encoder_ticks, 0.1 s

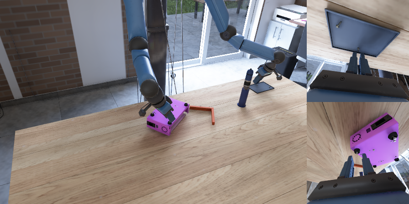R joints 11 31 56 27 -98 -112, 579 -210 867, -10 49 -87, -98 -20 0, 28. L joints 41 24 54 -14 -100 147, 354 524 793, -42 -5 -91, 13 -99 -1, 10. Torso joints 745. Base. Camera 1356 -606 1547, -77 31 -56, 37 93 0
2174,2395,2689,2360,927,778,28,2518,2327,2666,1894,915,3716,10,745,0,0,2048

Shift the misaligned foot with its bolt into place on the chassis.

2137,2362,2792,2234,908,788,31,2518,2326,2666,1894,915,3716,10,745,0,0,2048
